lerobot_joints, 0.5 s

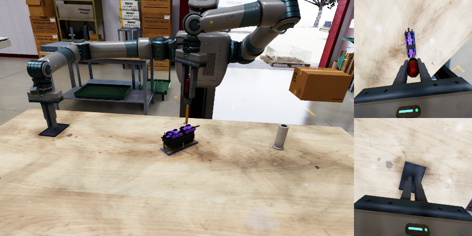R joints 75 83 -78 84 -92 86 -2, 497 -688 32, 0 0 -100, 5 -100 0, 11. L joints 119 8 -103 96 119 -80 38, 524 -66 230, -1 -1 -100, -70 -71 1, 30. Torso joints 577. Base. Camera 1369 -67 527, -90 -4 -44, -7 100 4
{"right_j1.pos": 74.8, "right_j2.pos": 82.6, "right_j3.pos": -78.2, "right_j4.pos": 84.0, "right_j5.pos": -91.7, "right_j6.pos": 86.3, "right_j7.pos": -1.6, "right_grip.pos": 8, "left_j1.pos": 119.1, "left_j2.pos": 7.8, "left_j3.pos": -102.6, "left_j4.pos": 96.0, "left_j5.pos": 118.5, "left_j6.pos": -79.5, "left_j7.pos": 37.7, "left_grip.pos": 24, "t1.pos": 576.9, "forward.pos": 0.0, "left.pos": 0.0, "turn_left.pos": 0.0}

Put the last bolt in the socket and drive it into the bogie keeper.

{"right_j1.pos": 73.9, "right_j2.pos": 82.4, "right_j3.pos": -78.6, "right_j4.pos": 83.8, "right_j5.pos": -91.6, "right_j6.pos": 85.2, "right_j7.pos": -0.6, "right_grip.pos": 8, "left_j1.pos": 119.1, "left_j2.pos": 7.8, "left_j3.pos": -102.6, "left_j4.pos": 96.0, "left_j5.pos": 118.6, "left_j6.pos": -79.5, "left_j7.pos": 37.7, "left_grip.pos": 16, "t1.pos": 577.0, "forward.pos": -0.1, "left.pos": -0.1, "turn_left.pos": 0.0}
